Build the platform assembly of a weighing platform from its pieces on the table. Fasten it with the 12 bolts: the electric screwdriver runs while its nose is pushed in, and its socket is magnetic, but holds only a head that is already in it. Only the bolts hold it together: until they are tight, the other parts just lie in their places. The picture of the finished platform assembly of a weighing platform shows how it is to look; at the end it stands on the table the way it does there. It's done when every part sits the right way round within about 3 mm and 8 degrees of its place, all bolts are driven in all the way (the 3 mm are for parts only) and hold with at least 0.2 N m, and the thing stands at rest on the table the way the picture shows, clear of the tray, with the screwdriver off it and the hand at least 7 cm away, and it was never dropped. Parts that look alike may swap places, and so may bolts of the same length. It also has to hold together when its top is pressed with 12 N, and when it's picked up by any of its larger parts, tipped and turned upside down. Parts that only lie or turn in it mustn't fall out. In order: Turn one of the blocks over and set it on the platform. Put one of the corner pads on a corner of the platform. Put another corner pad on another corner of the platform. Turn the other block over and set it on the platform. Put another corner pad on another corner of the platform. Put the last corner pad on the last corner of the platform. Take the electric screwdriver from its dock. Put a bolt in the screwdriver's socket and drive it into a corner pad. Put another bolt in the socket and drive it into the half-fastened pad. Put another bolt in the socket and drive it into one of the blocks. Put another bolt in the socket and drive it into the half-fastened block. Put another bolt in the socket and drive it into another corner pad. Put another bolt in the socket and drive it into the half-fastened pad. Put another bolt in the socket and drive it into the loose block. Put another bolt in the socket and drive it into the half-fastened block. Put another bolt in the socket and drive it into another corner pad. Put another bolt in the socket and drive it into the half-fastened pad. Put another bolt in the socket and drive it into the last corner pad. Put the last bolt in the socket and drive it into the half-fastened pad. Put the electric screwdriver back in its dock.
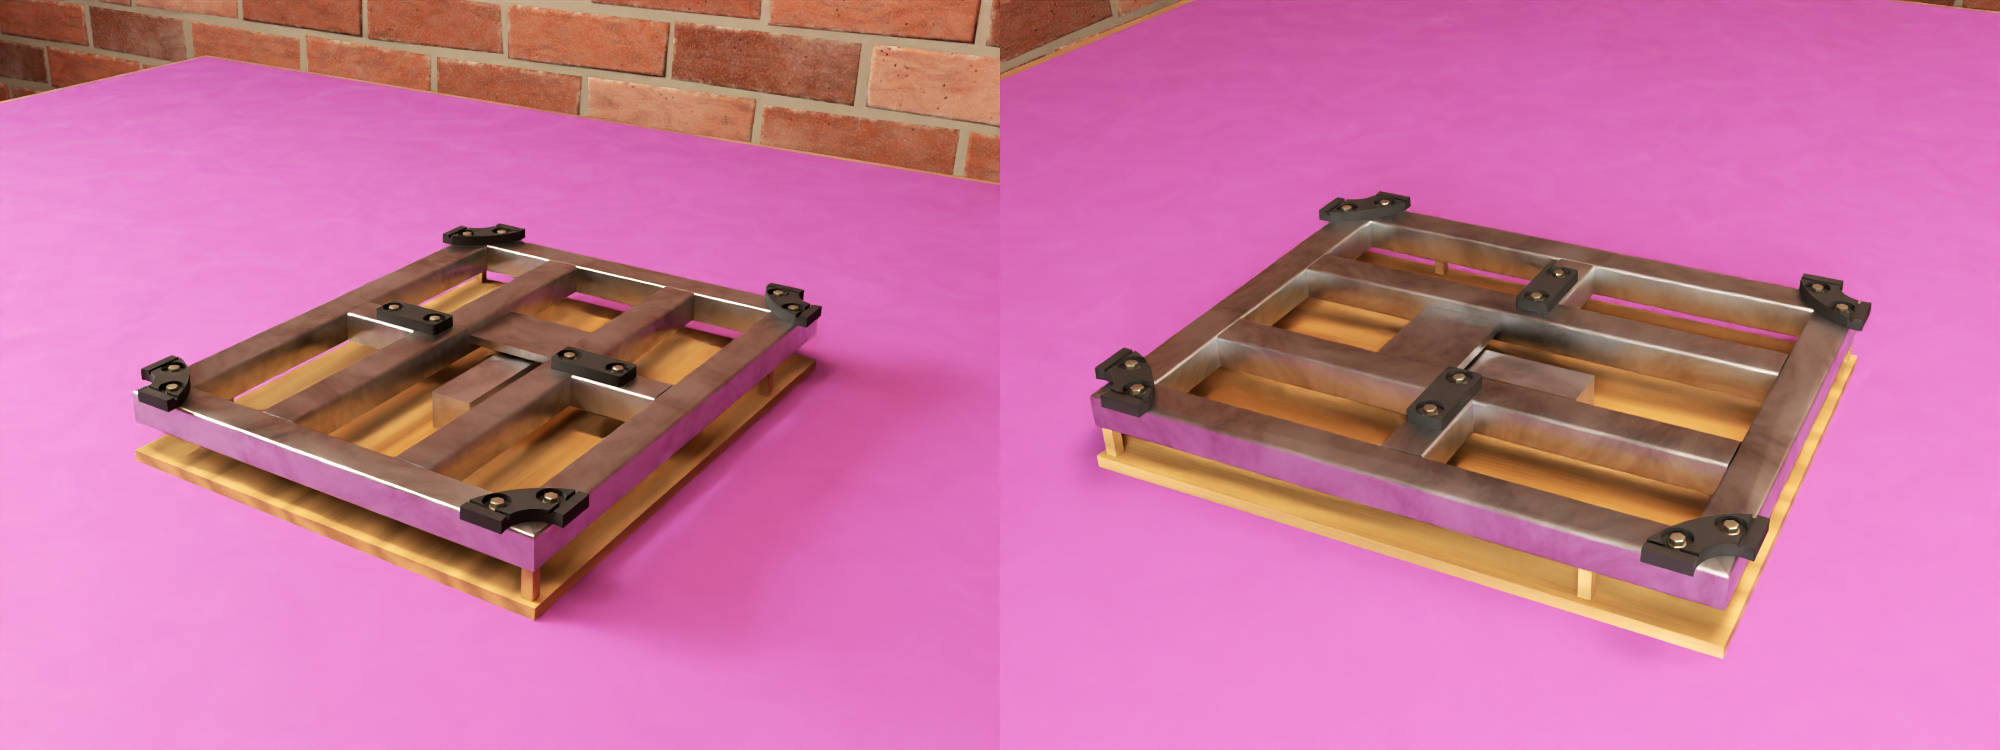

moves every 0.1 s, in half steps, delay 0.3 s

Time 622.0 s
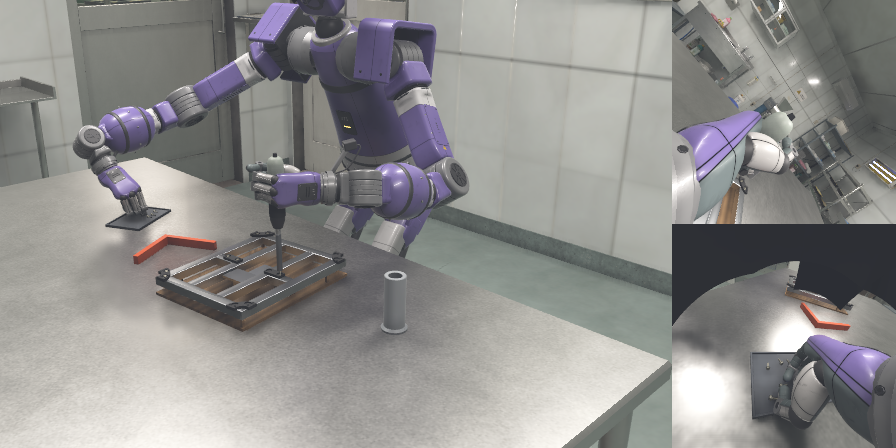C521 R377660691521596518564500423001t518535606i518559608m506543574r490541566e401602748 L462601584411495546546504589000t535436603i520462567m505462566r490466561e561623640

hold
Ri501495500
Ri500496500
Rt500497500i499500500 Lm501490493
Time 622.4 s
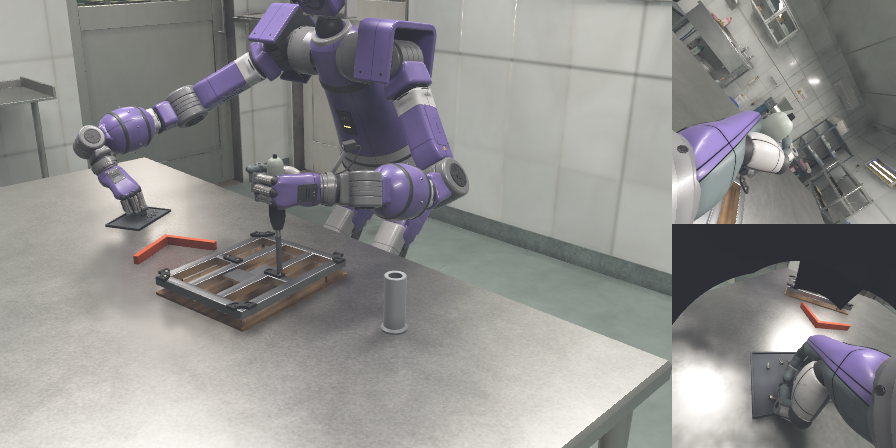C521 R377660691521596518564500423000t518536606i518558608m506543574r490541566e401602748 L462601584411495546546504589000t535436603i520462567m505462566r491465561e561623640

Rt500499500i500499500m500500499r500500499
Rt500500499i500499500m500500497r500500498 Li500491491
Rt500501500r500500497
Lr499491490
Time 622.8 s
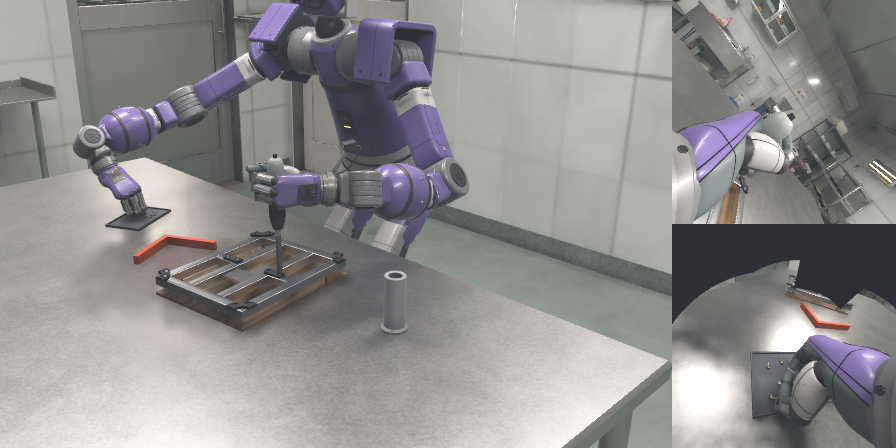C521 R377660691521596518564500423000t518539606i519553607m506543574r490541566e401602748 L462601584411495546546504589000t535436603i520462567m506462566r491465561e561623640

Rm500500499 Lm499490492
R500498500 L500500500
R500484500i500499500m500500499 L500504500
R502466498t500501500 L498508500i501492490
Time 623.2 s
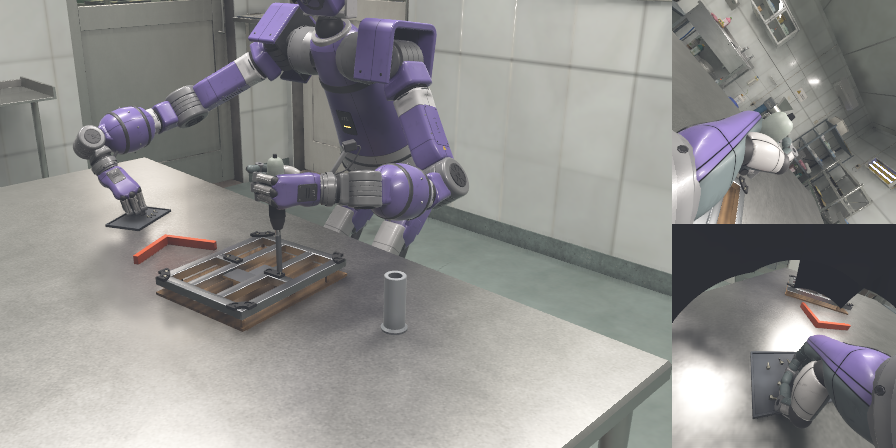C521 R377660691521596518564500423000t518538605i519552607m507543571r490541563e401602748 L462601584411495546546504589000t535435603i520462567m506462566r491465561e561623640

R510444488506508494500 L496512502
R522434472512516486500 L496514504
R537440449518528476500 L498514502m500490493r499491491
R551456435524536470500 L498512500i501491491
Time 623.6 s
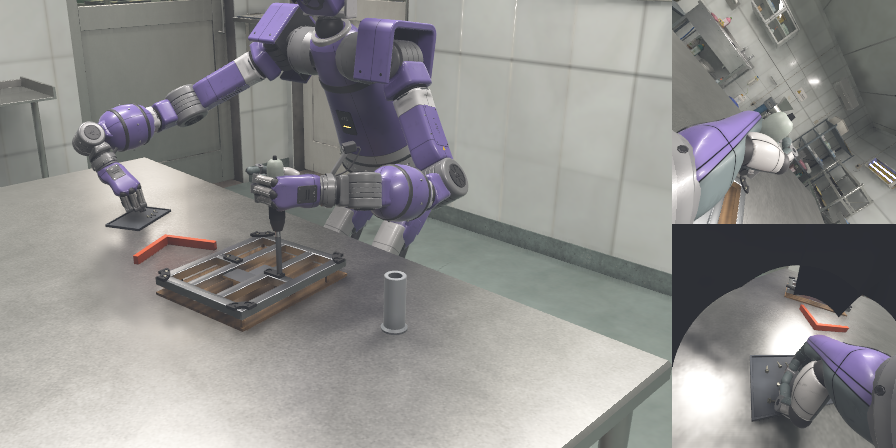C521 R377656691521596518564500423000t518538606i519552608m507543571r490541563e401601749 L461602584411495546546504589000t535435603i520462567m505463566r491466561e561624640

R557472427524540464500e506506464
R561484425521542462500
R563490423517542460500
R563492425513542458500
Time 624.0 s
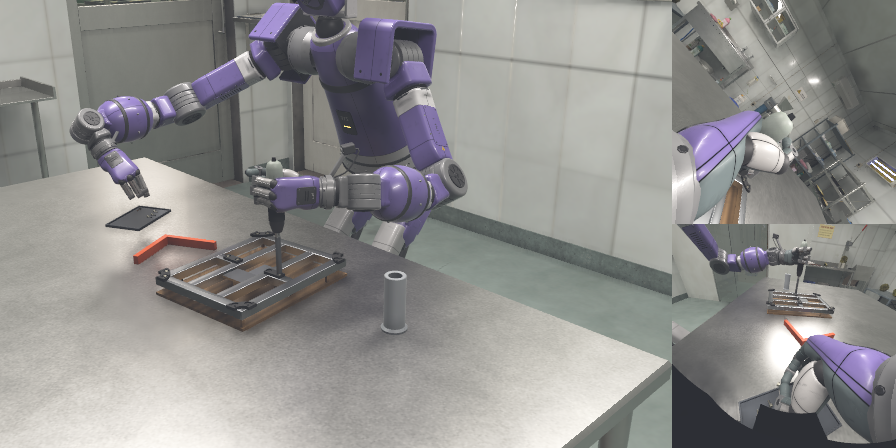C521 R384645684537590523551501414000t518538606i519552608m507543570r490541563e400599744 L461603585411496546546505589000t535435603i520462567m505463566r491466561e561624640

R565494429511542458500 L500510500i502492490
R567494427509544456500
R565496429505542456500t500501500
R565496429501542456500e538548513
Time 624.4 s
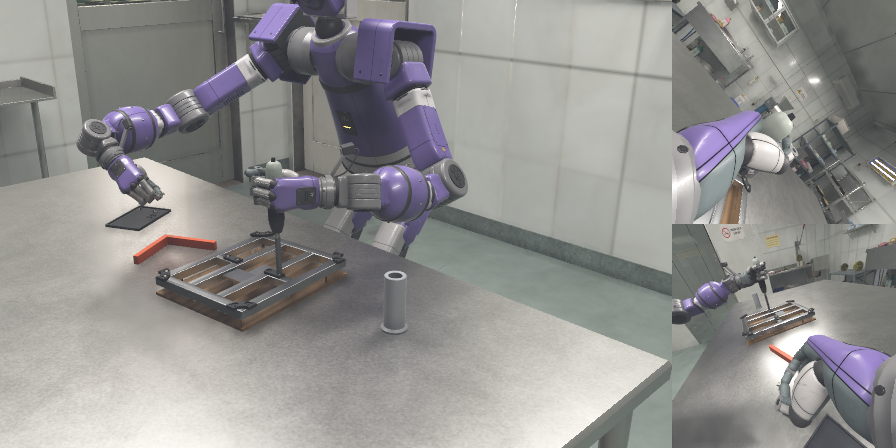C521 R400640665571569518520504402000t518538606i519552608m507543570r490541563e404604738 L461603584411497546546505589000t535435603i520462567m505462566r491466561e561624640

R563496433497544456500
R561498439495542456500 L500510500
R555500447493542458500 Li501491491
R545498457492536464500t500501499
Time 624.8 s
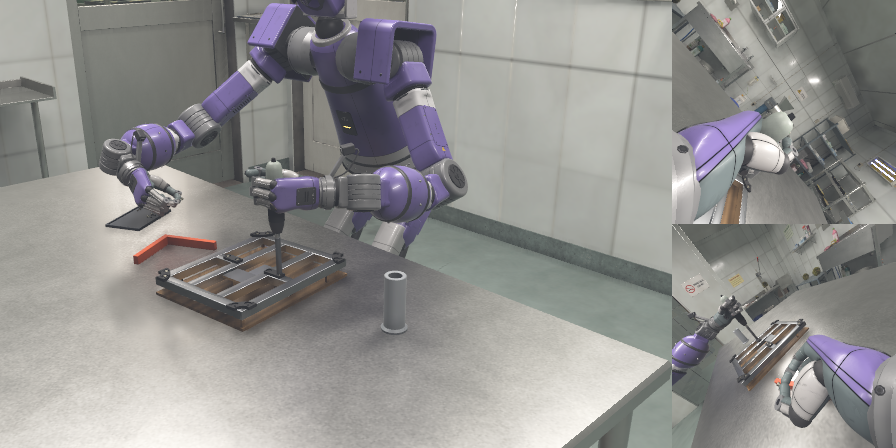C521 R416637649591541495491507401000t518539606i519552608m507543570r490541563e411614738 L461604584411497546546505589000t535436603i521462567m505462566r491466561e561624640

R534498466492526474500
R524500474494518484500
R512500486 Li500491491
hold
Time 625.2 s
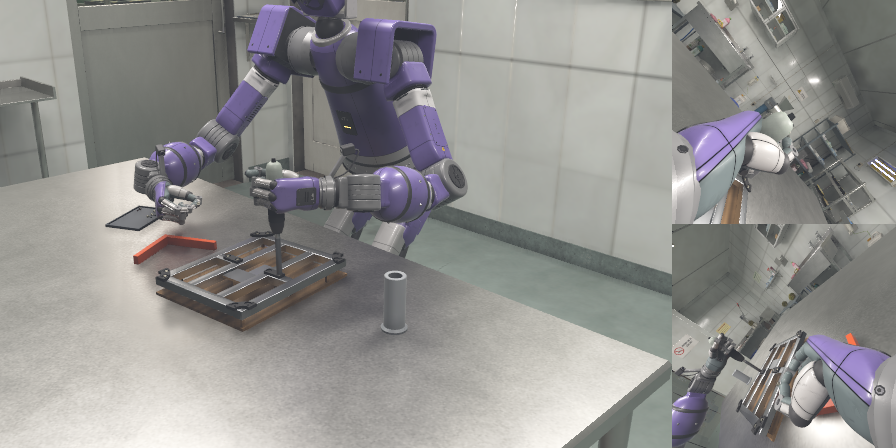C521 R428635636593511466465510407000t518539606i519551608m507543570r490541563e423626742 L461604585411497546546505589000t535436603i520462567m505462566r491466561e561624640

L500510500
R500502500
hold
hold
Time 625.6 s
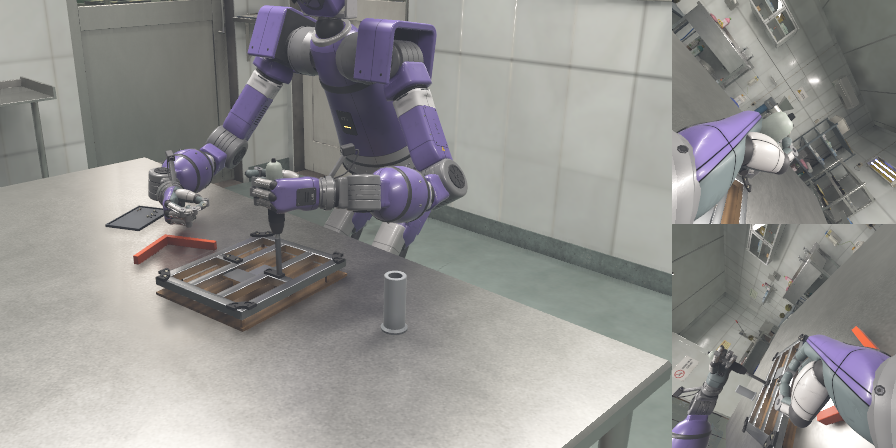C521 R431635632591503459458510410000t518539606i519551608m507543570r490541563e427629742 L461604585411497546546505589000t535435603i520462567m505462566r491466561e561624640

hold
hold
Li501492490
hold
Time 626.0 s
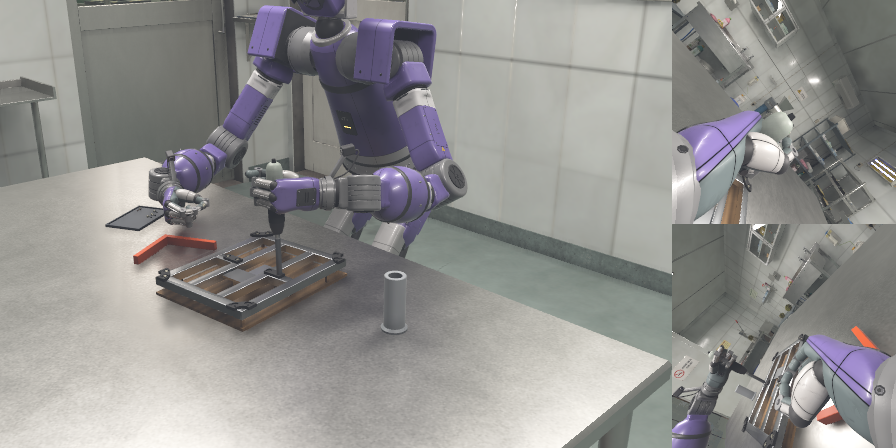C521 R431635632591503459458510410000t518539606i519551608m507543570r490541563e427629742 L461604585411497546546505589000t535435603i520462567m505462566r491466561e561624640

L500510500
hold
hold
hold
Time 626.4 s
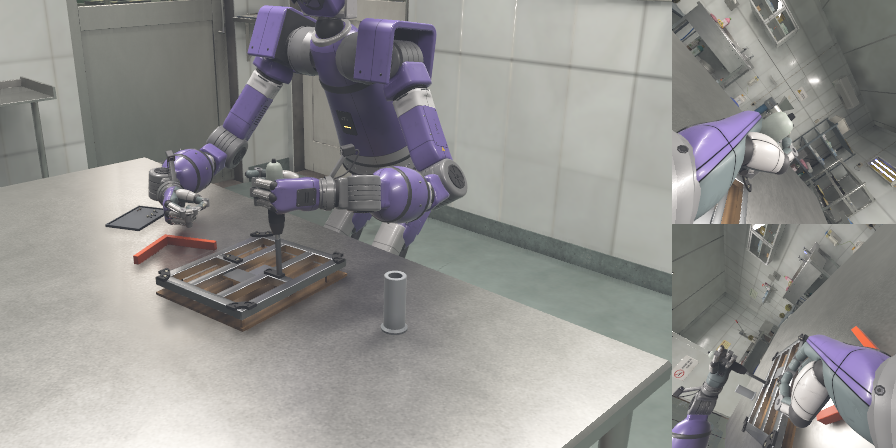C521 R431635632591503459458510410000t518539606i519551608m507543570r490541563e427629742 L461604585411497546546505589000t535435603i520462567m505462566r491466561e561624640

hold
hold
L498510498
hold
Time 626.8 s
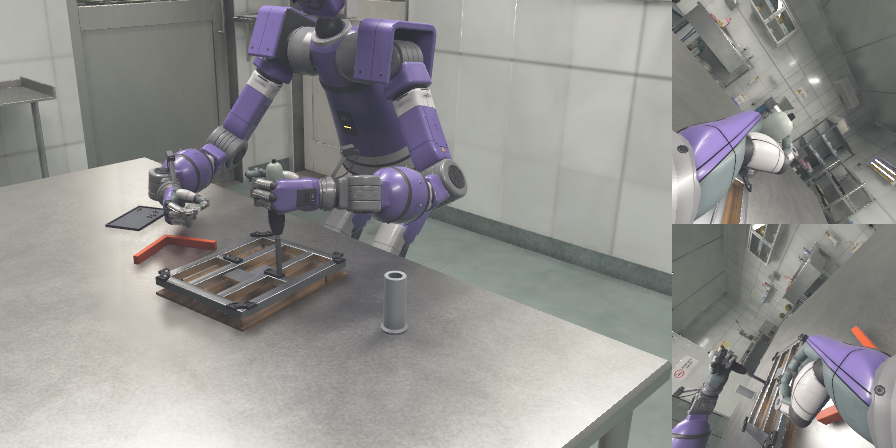C521 R431635632591503459458510410000t518539606i519551608m507543570r490541563e427629742 L461604585411497546546505589000t535435603i520462567m505462566r491466561e561624641

hold
Li501492490
Lm500491492
L500508500502500502500
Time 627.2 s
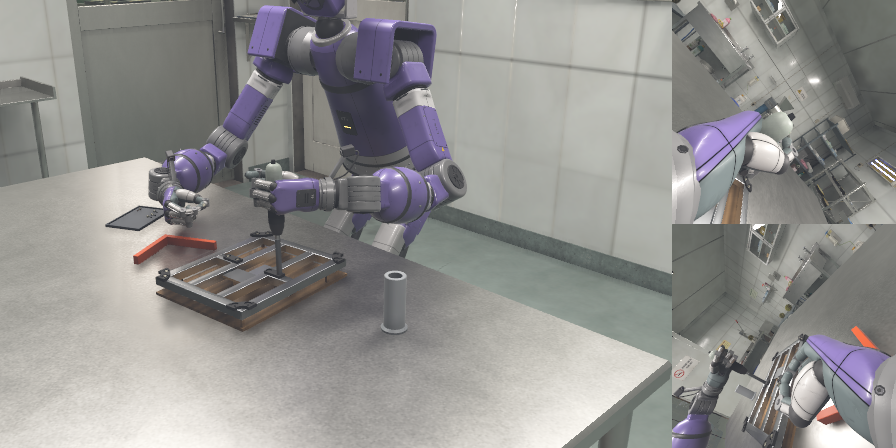C521 R431635632591503459458510410000t518539606i519551608m507543570r490541563e427629742 L461604584411497546546505589000t535435603i520462567m505462567r491466561e560624640

hold
hold
hold
hold
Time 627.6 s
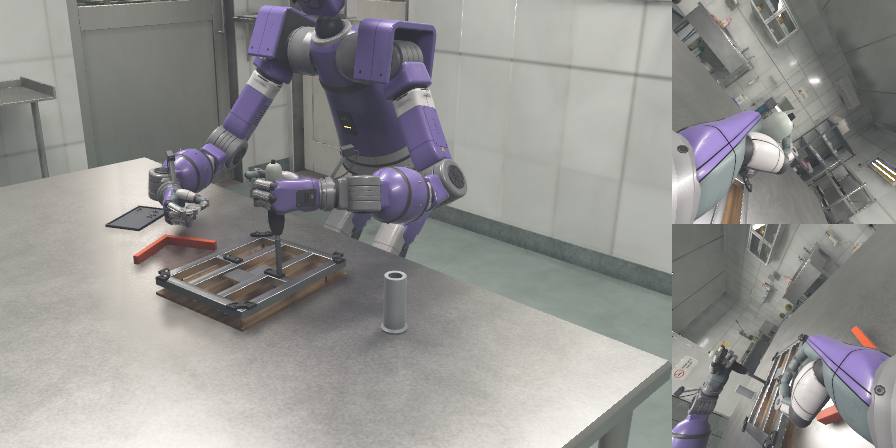C521 R431635632591503459458510410000t518539606i519551608m507543570r490541563e427629742 L461604584411497546545505589000t535435603i520462567m506463566r491466561e561624641

hold
hold
hold
hold
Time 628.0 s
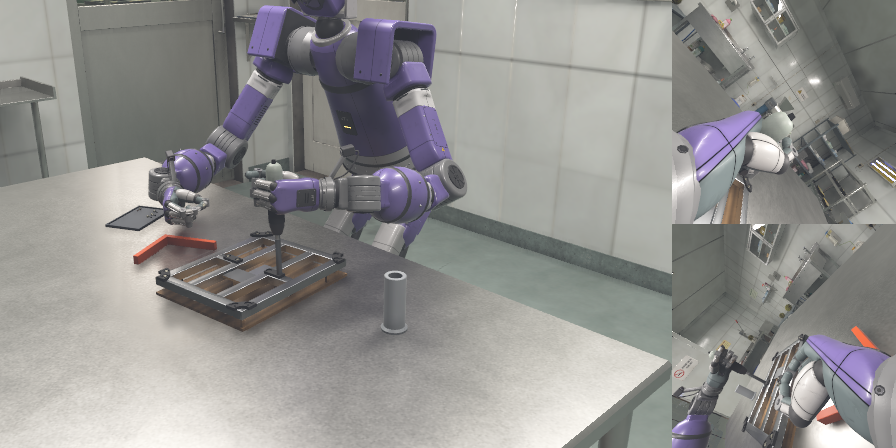C521 R431635632591503459458510410000t518539606i519551608m507543570r490541563e427629742 L461604584411497545545505589000t535435603i520462567m506463566r491466561e561624641

hold
hold
hold
hold
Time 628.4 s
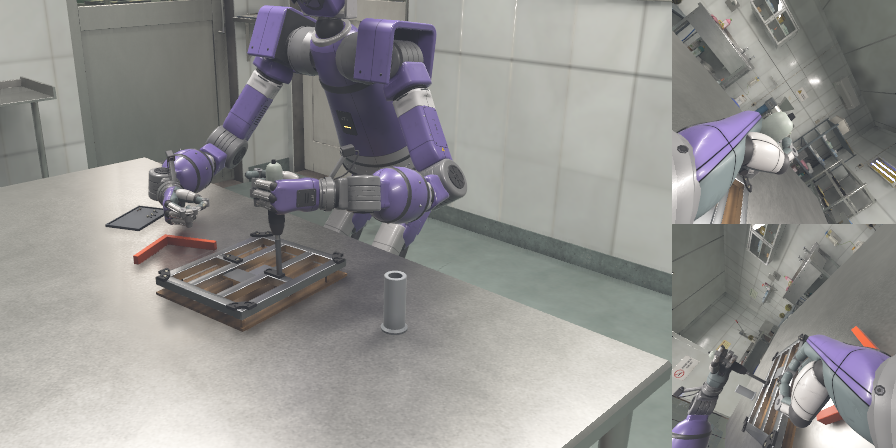C521 R431635632591503459458510410000t518539606i519551608m507543570r490541563e427629742 L461604584411497545545505589000t535435603i520462567m506463566r491466561e561624641

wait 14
Lm499490493
hold
hold
hold
Lm500490493
hold
hold
hold
hold
hold
hold
hold
hold
hold
hold
L500506500
L502500498
L504494498e506496498
L504486500m500491492
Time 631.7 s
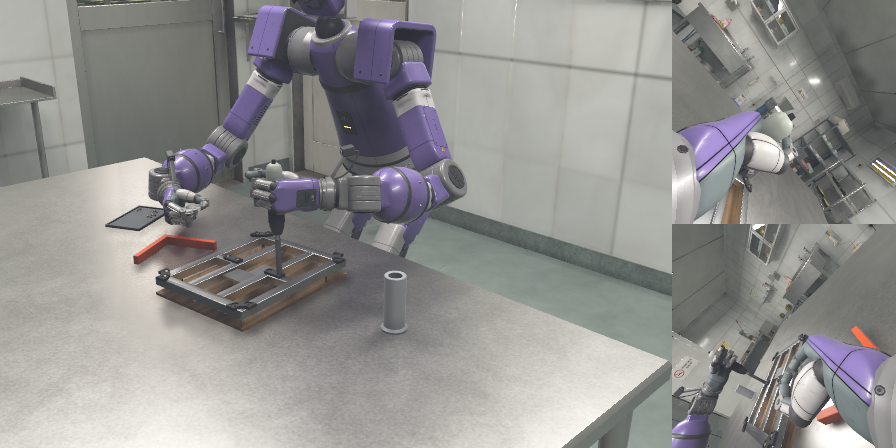C521 R431635632591503459458510410000t518539606i519551608m507543570r490541563e427629742 L461604584411497546545505589000t535435603i520462567m505462567r491466561e561624641

L502470500
L500448502500502502500i502492490r499491491
L496436512500506502500
L488424526500512504500
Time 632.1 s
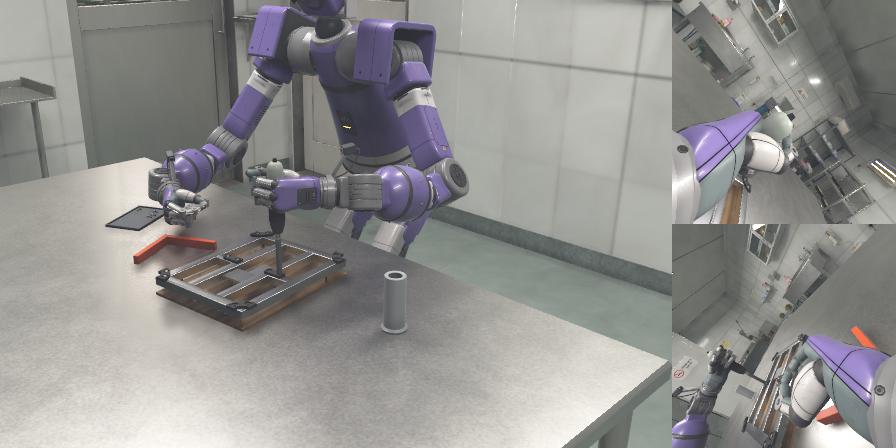C521 R431635632591503459458510410000t518539606i519551608m507543570r490541563e427629742 L461603584411496546545504589000t535435603i520462567m505462566r490465561e562624640

L479422544500520508500
L469432560502526510500
Rt500502499 L461442575504534514500
L459454581504542518500i501491490m501490493e442512491
